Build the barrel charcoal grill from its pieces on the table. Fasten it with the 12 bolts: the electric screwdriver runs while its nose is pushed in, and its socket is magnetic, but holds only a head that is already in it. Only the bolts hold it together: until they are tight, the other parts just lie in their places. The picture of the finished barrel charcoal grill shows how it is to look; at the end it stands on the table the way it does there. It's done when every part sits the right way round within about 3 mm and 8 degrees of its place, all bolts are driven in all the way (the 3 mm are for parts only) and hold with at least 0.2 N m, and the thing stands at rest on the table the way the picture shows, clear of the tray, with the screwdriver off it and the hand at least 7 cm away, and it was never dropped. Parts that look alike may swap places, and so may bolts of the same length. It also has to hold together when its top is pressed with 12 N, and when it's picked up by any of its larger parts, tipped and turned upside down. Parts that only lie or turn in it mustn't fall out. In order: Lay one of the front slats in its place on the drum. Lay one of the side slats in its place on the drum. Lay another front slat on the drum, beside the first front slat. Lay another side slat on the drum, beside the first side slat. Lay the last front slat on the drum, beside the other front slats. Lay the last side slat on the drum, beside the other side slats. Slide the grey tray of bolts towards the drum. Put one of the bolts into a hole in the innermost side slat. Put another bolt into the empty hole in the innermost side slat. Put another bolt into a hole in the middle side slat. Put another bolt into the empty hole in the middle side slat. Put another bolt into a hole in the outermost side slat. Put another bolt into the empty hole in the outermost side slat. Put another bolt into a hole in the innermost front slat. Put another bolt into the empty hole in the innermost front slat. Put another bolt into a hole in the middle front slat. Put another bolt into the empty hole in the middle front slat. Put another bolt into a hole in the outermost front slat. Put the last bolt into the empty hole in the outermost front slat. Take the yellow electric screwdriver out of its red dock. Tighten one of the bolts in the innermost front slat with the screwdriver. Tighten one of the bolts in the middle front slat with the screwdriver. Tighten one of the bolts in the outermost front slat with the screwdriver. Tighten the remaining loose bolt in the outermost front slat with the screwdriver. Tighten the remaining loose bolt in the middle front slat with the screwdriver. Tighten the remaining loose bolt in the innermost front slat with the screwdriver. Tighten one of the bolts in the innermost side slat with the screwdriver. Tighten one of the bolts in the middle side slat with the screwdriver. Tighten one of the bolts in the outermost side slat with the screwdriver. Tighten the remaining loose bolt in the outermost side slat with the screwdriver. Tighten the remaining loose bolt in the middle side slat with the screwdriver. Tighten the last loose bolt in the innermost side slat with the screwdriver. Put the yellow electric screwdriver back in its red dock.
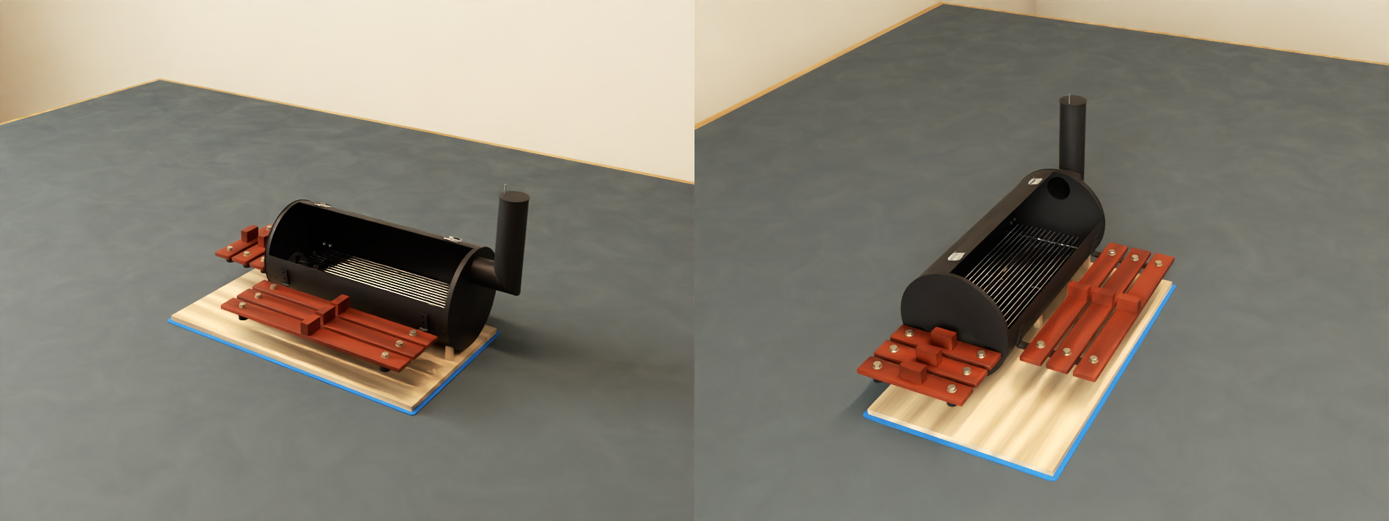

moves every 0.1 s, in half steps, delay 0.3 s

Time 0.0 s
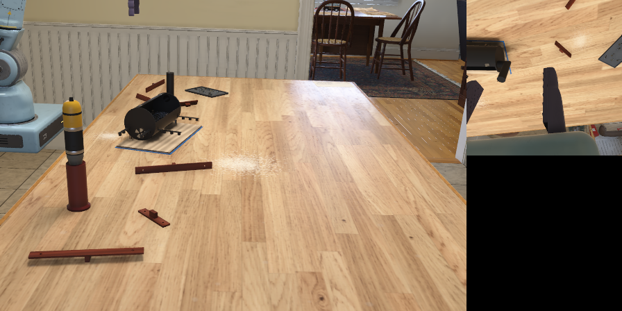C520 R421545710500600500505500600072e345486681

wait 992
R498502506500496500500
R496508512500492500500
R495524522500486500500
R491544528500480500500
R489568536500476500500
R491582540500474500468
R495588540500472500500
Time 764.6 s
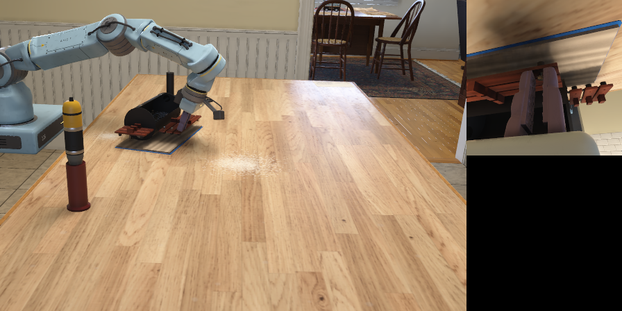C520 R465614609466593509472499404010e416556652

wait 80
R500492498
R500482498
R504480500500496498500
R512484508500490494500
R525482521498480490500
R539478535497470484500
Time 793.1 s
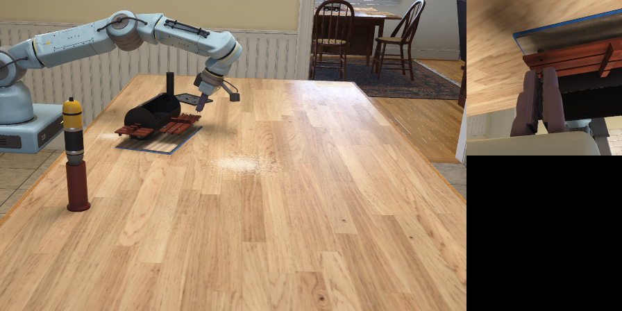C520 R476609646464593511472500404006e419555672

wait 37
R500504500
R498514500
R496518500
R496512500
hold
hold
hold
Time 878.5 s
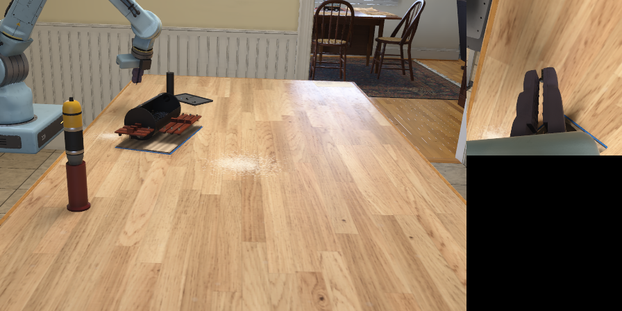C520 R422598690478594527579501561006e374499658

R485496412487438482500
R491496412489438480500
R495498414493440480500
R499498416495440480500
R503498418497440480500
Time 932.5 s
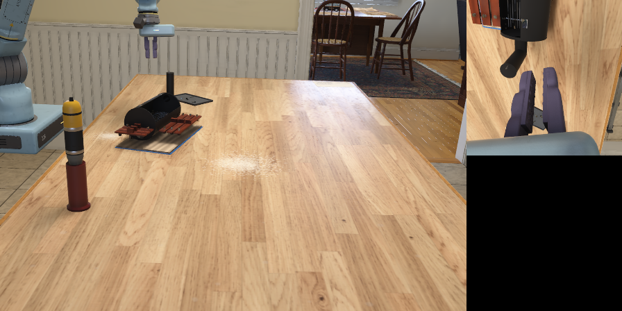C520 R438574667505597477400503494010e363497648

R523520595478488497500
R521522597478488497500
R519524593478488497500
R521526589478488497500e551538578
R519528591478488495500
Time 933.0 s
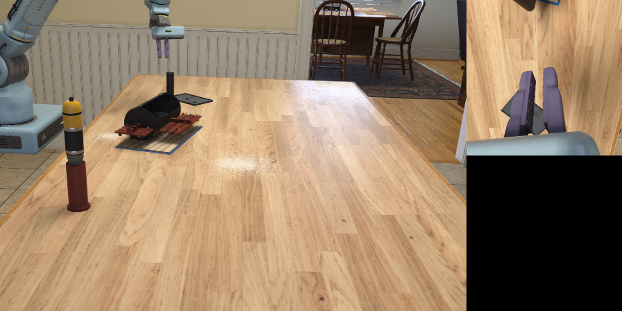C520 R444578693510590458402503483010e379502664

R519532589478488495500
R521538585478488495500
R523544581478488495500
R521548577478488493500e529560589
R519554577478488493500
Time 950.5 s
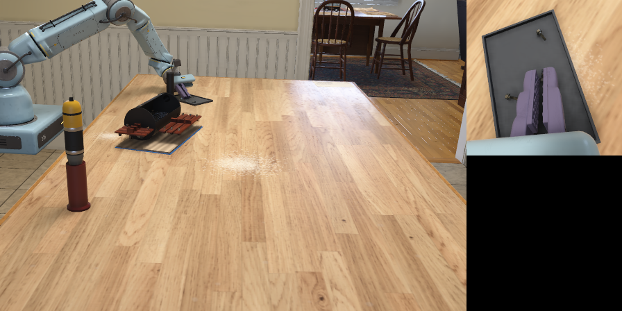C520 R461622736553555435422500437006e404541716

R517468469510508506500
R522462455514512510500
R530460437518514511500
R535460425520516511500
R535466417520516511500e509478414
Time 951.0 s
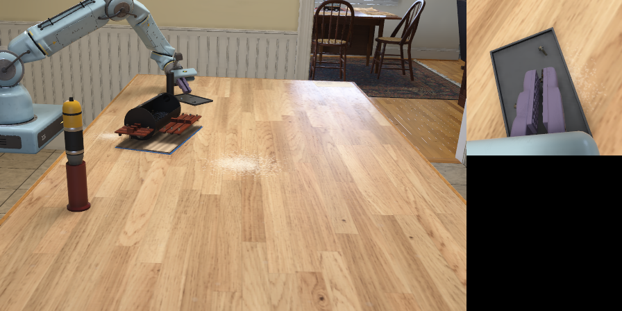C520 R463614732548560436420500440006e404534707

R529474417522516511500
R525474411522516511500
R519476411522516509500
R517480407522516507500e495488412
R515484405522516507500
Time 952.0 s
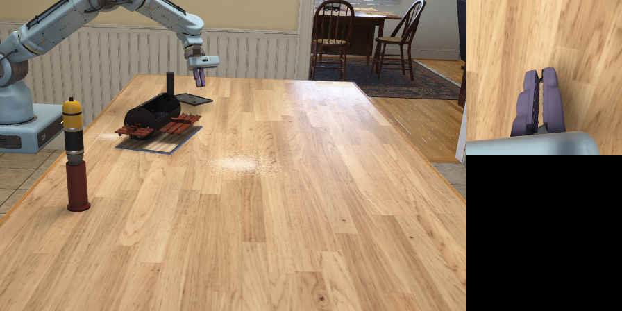C520 R475600687519588456406503466006e404525666

R485490406524516503500
R481492409524516503500
R477494409524516501500e461504421
R473498409524516501500
R469502411524514501500
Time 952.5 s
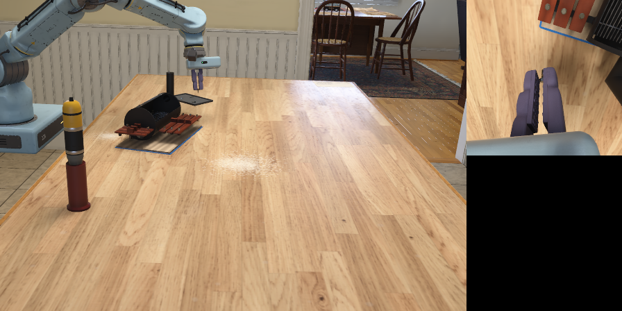C520 R474597661509596475402505482006e397524644

R467502415524514499500
R461500415524516499500e447510426
R457500417524516497500
R453504416524516497500
R447510420524516497500
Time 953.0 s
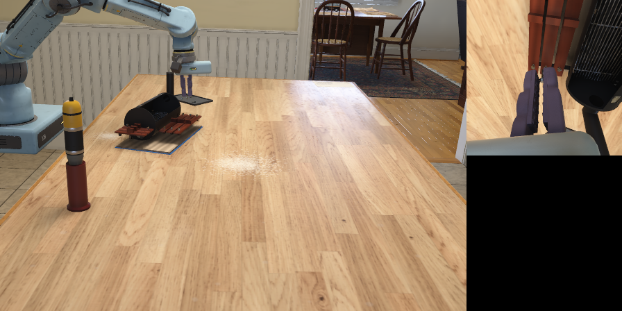C520 R466597636507600497400507498006e385525623

R443518424524516495500
R444526430524516495500e432530434
R448532440522516495500
R454534448520514495500
R463532459518510495500
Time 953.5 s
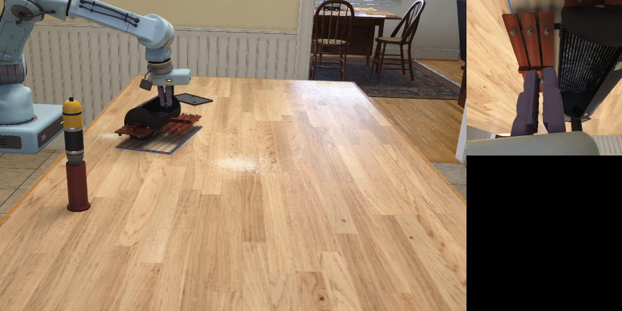C520 R451599612512597520402509516006e364531601

R475530475512508496500
R486520486506506498500
hold
hold
hold
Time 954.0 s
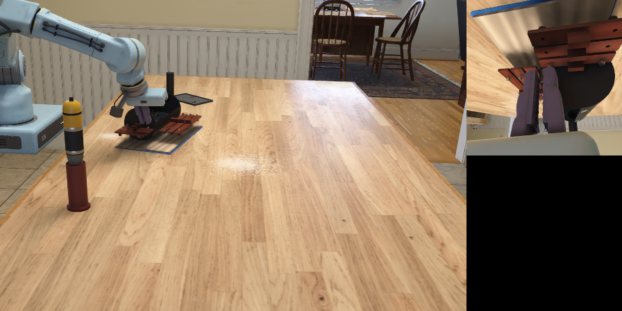C520 R441607601519593532404510527006e353537592

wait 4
R500502500
Re508480514
Re515464528
Re519460533
Re519464531
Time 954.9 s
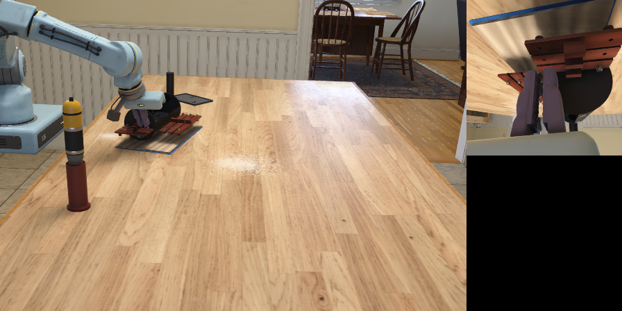C520 R440608600519592533405509529006e353536592

Re519466531
Re521468533
Re521472533
Re523476533
Re523476535
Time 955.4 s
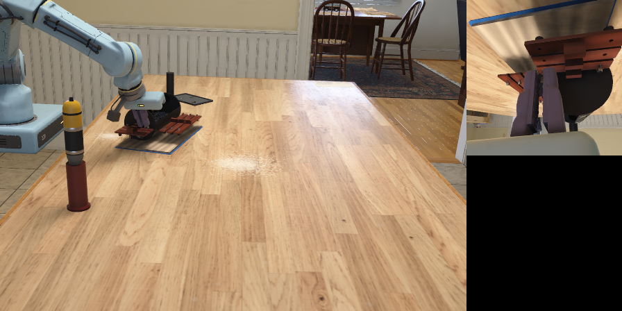C520 R440608600519592533405509529006e358528599

Re523478533
Re525480535
Re525484533
Re525486533
Re525486533
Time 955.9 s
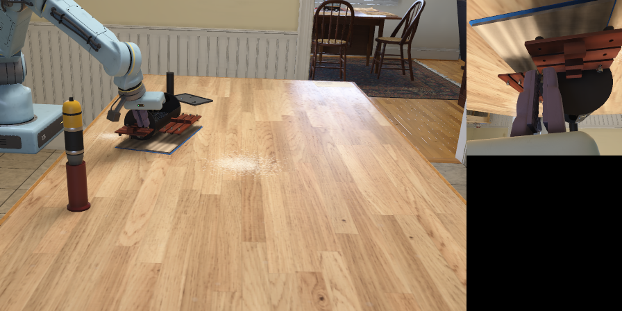C520 R440608601519592533405509529006e364521608

Re521490525
hold
hold
hold
hold
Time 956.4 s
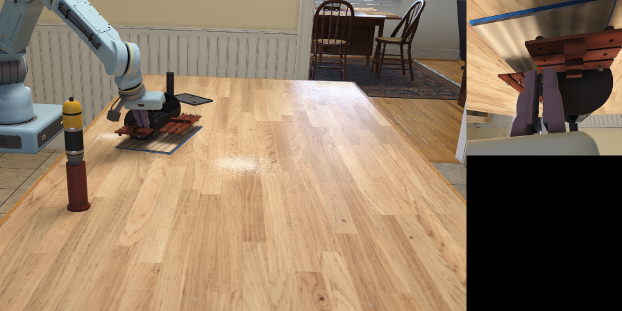C520 R440608601519592533405510529006e370517617

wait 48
R500508500
R500516502
R500514502
hold
hold
hold
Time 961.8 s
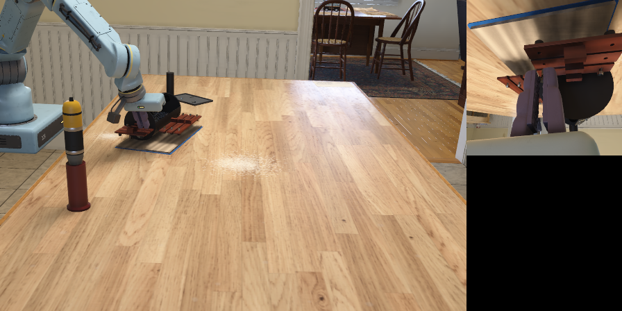C520 R440610601519592533405509529006e371518617

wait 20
R500504500
R500508500500500502500
R500510500500500504500
hold
hold
hold
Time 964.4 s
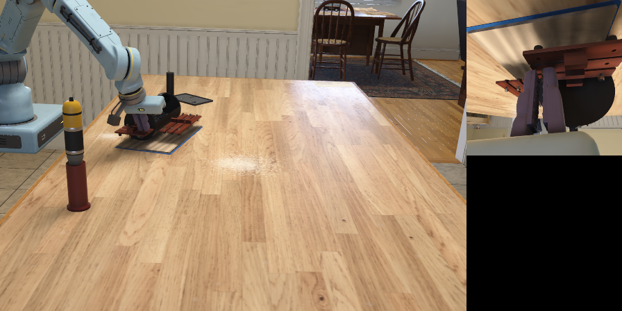C520 R440611601518592533405509529006e371519616

hold
hold
hold
hold
hold
hold
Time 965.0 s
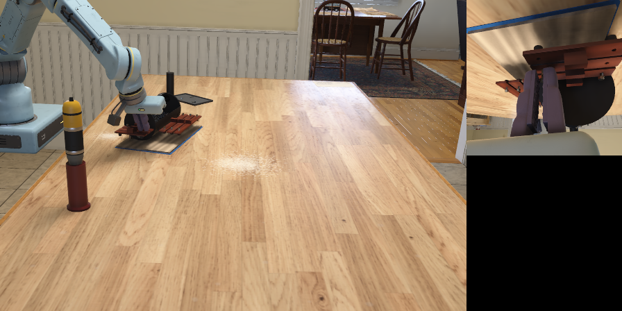C520 R440611601518593533405508529006e372519616

hold
hold
hold
hold
hold
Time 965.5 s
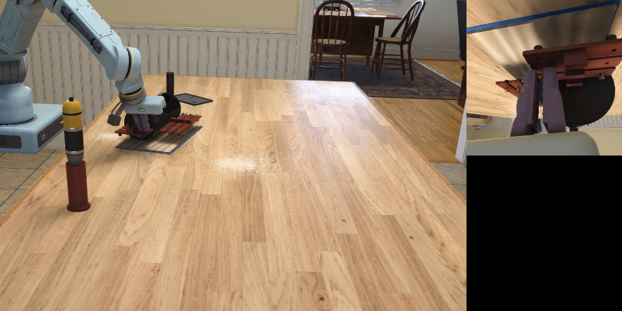C520 R440611601518593534405508529006e372519616

hold
hold
hold
hold
hold
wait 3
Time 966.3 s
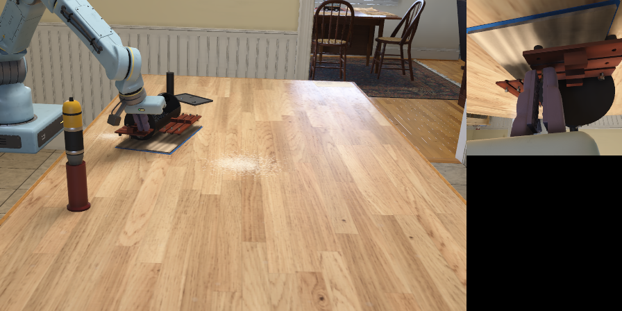C520 R440611601518593534405508529006e372519616

hold
R500502500
R500496500
R500492500
R500492500
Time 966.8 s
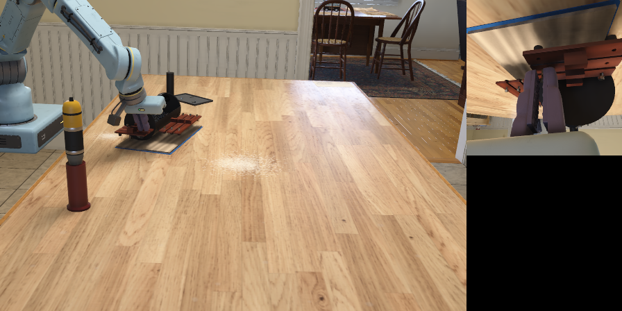C520 R440611601518593534405508529006e372519616

hold
hold
hold
hold
hold
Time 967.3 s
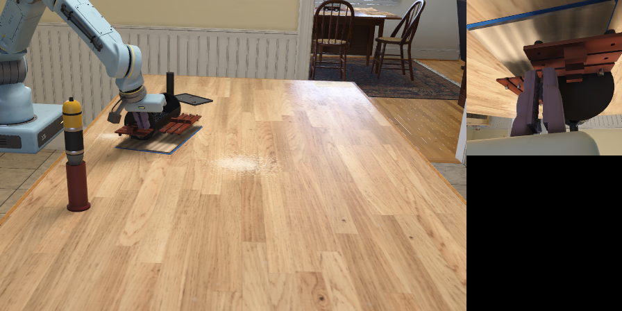C520 R440610601518593533405508529006e371518617

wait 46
R498502498500500498500
R498506498500500496500
hold
hold
hold
hold
hold
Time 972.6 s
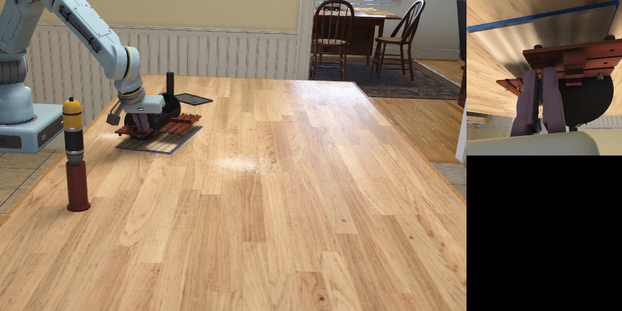C520 R440611601519592533405509529006e371518616

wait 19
R500504500
R500508500502500498500
R500508500
R500504500
R500502500500500498500
hold
R500500500
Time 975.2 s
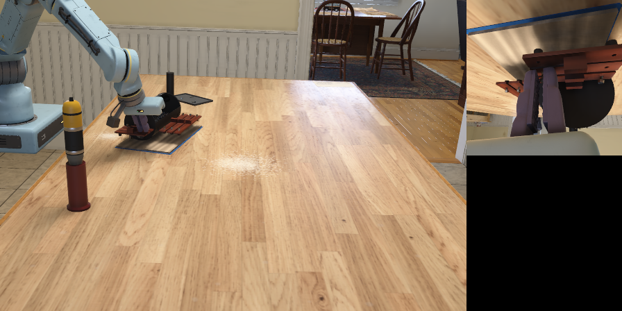C520 R440612601520592534405510529006e371519615

hold
hold
hold
hold
hold
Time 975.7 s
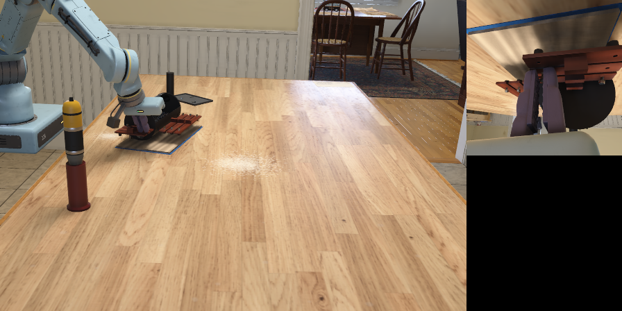C520 R440612601521592534405511529006e370519615

hold
hold
hold
hold
hold
hold
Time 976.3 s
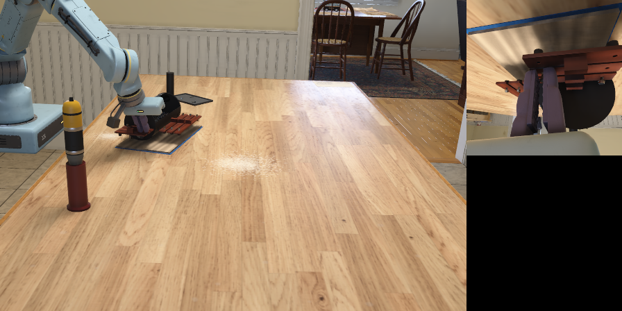C520 R440612601521592534405511529006e370519615

hold
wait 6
R500500500500500500505
R500500500500500500504
hold
hold
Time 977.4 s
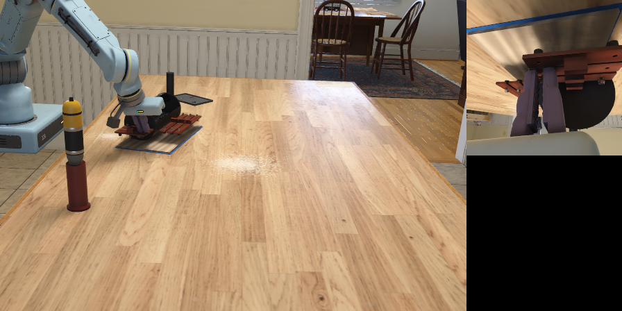C520 R440612601521592534405511529006e370519615

hold
hold
hold
hold
hold
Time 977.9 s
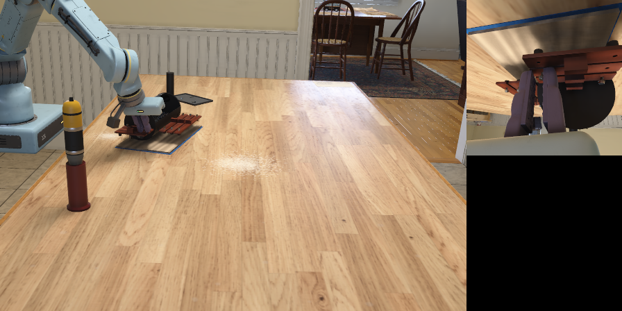C520 R440612601521592534405511529010e370519615

hold
hold
hold
hold
hold
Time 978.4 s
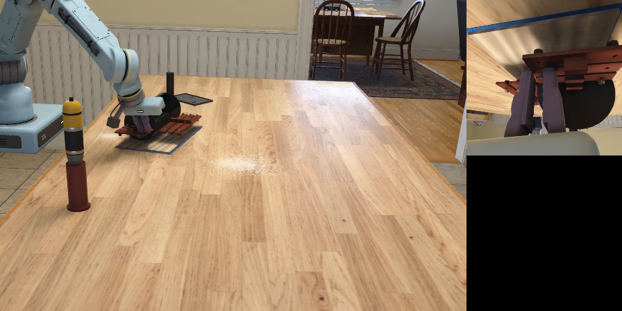C520 R440612601521592534405511529010e370519615

hold
hold
hold
hold
hold
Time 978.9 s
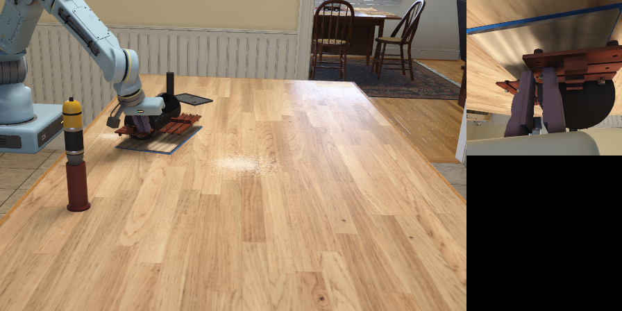C520 R440612601521592534405511529010e370519615

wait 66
R498490500
R498474500
R500468504498504502500
R508474508496510502500
R523474515490520504500
R537468525486530508500
R549466540480540511500
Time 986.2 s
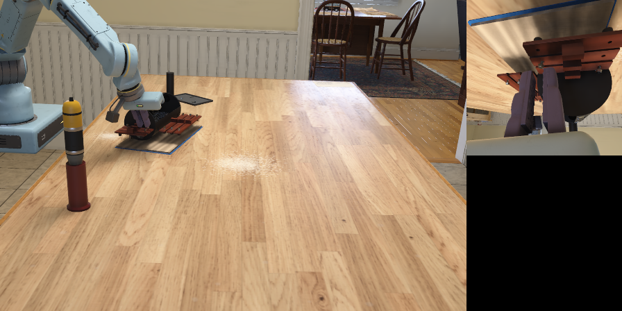C520 R440608601521592533405511530010e369517617

R558468552478548515500
R562474564479550517500
R560480572481550519500
R553486576483550521500
R551492582483552525500
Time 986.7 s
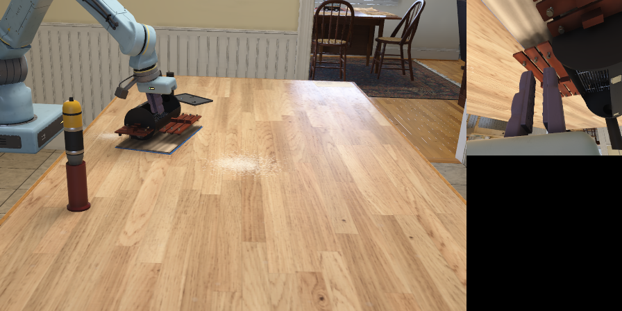C520 R450600609520597514418509556010e377510634

R547498588485552527500
R541502593489552526500
R537504599491554526500
R533506597493552528500
R529508601497552530500
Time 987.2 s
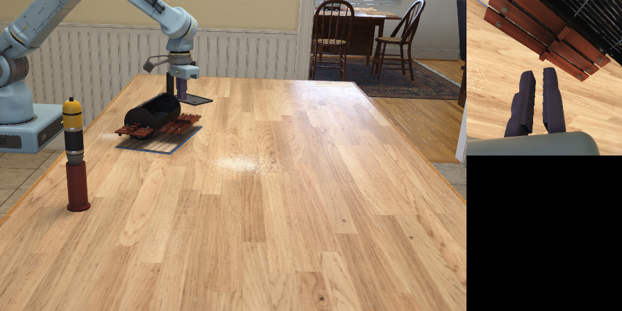C520 R465596631500600493452507588010e393515659

R522510605501552528500
R512512610503552528500
R502512608507552528500
R496514608509552528500
R494514608513552528500
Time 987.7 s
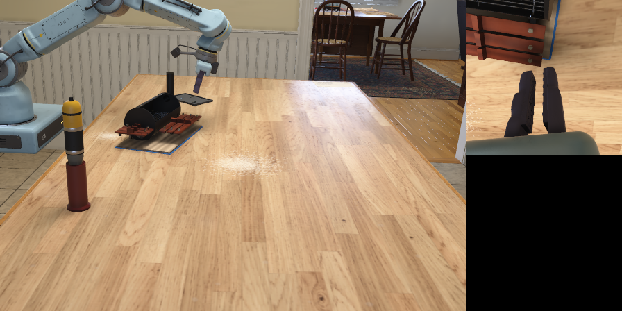C520 R473597658471595495500505600010e409533675

R490518608515552526500
R484518609519554525500
R476516611521554523500
R471520603523552519500
R468524603523554517500
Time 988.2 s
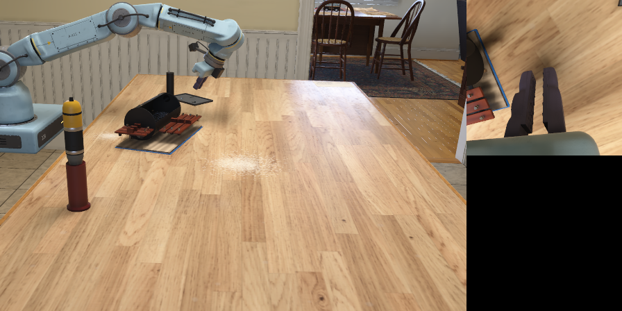C520 R473601688452585522546503588010e416548682

R467530601525554515500e473460537
R469532593524552513500
R473534575522546509500
R480532555518536505500
R487526532514526502500
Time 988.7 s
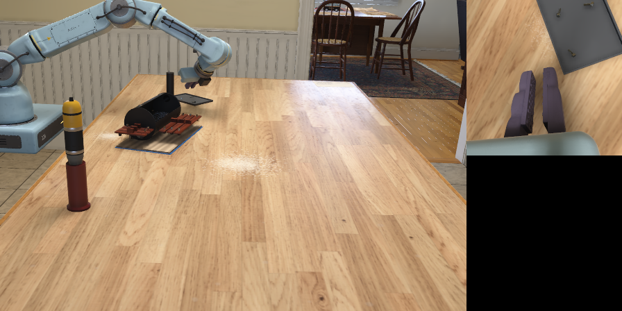C520 R465608718458567561583501555010e412541693

R493518516508516500500
R496508506504506500500
hold
hold
hold
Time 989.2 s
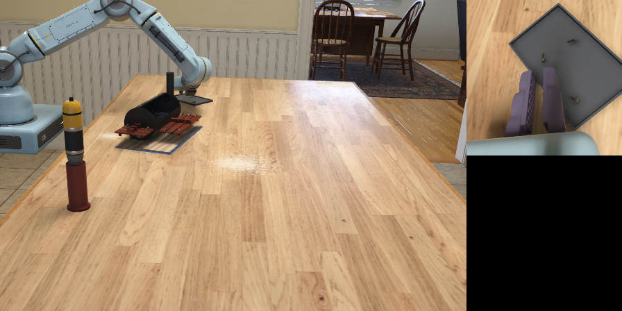C520 R460615732477555580596500528010e408537699

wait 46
R498506506
R495522524
R489538542
R489536540
R493518520e502506506
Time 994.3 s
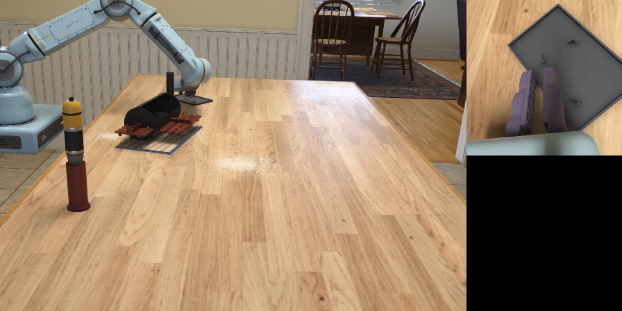C520 R459616733477554581596500528010e408537699

hold
hold
hold
hold
hold
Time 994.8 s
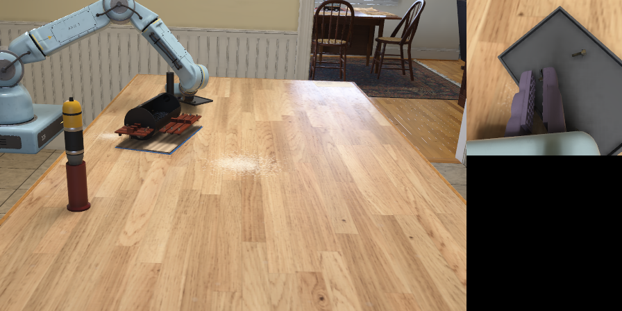C520 R458622739477554581596500528010e409540703

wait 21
R500500500500500500497
hold
hold
hold
hold
hold
hold
R500500500500500500497
hold
hold
hold
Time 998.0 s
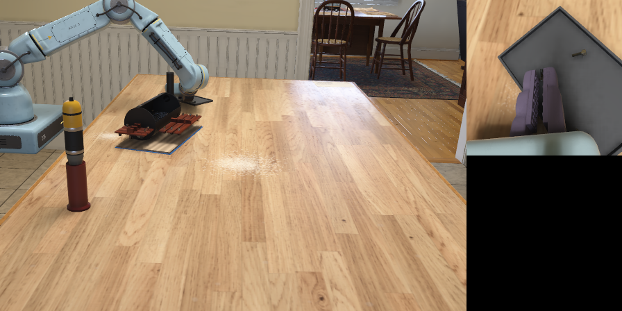C520 R458622739477554581596500528006e409540703

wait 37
R500492500
R500484500
R496482496498496500500
R488484490494490498500
R469480477490480496500
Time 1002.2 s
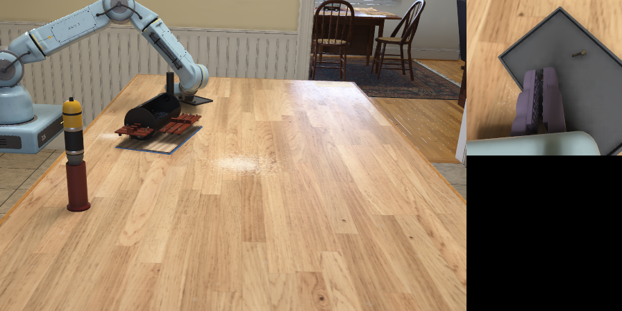C520 R458621739477554581596500528006e409540703

R451474464486470494500
R440472450482462491500
R432474438478454489500
R430478428478452487500
R429480420479450483500
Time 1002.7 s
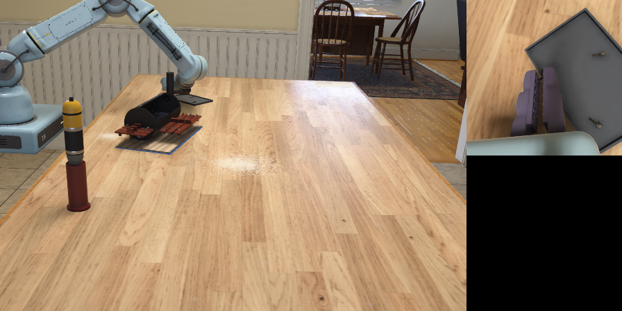C520 R451616734467561573591500541006e405533702

R433482416481450481500
R439486414483450481500
R443488408483450479500e454452492
R449488408485452478500
R455488405489450476500
